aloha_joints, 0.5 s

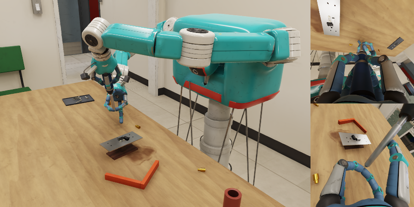R joints 30 66 -53 125 48 -23 118, 429 -157 858, 49 72 -50, 74 -65 -20, 0, tips 0 -5 111, 76 0 122, 0 5 111, -76 0 122. L joints 96 13 -69 50 -62 84 34, 479 -92 1007, -29 -41 -86, 91 -39 -12, 23, tips 0 18 123, 19 0 122, 0 -19 122, -18 0 123. Torso joints 412. Base. Camera 860 783 1315, -51 -77 -38, -83 55 1
[1.681, 0.234, -1.199, 0.879, -1.082, 1.463, 0.594, 0.19, 0.000, 0.018, 0.123, 0.019, 0.000, 0.122, 0.000, -0.019, 0.122, -0.018, 0.000, 0.123, 0.532, 1.149, -0.925, 2.175, 0.831, -0.400, 2.052, 0.00, 0.000, -0.005, 0.111, 0.076, 0.000, 0.122, 0.000, 0.005, 0.111, -0.076, 0.000, 0.122, 0.412, 0.000, 0.000, 0.000]

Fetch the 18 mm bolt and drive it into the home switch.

[1.683, 0.249, -1.218, 0.907, -1.067, 1.441, 0.784, 0.07, 0.000, -0.012, 0.102, -0.021, 0.005, 0.085, 0.000, 0.019, 0.088, 0.022, 0.005, 0.088, 0.532, 1.148, -0.925, 2.176, 0.830, -0.401, 2.053, 0.00, 0.000, 0.001, 0.106, 0.076, 0.000, 0.121, 0.000, -0.001, 0.106, -0.076, 0.000, 0.122, 0.412, 0.000, 0.000, 0.001]
